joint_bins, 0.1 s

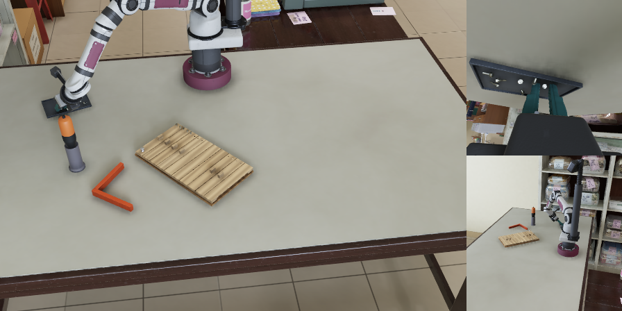R joints 55 65 77 -76 65 -66, 136 -494 17, -57 -41 -71, 58 -81 0, 13. Camera 1654 -99 1130, -73 8 -67, 12 99 -1

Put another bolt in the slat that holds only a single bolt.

128 128 128 128 128 128 0
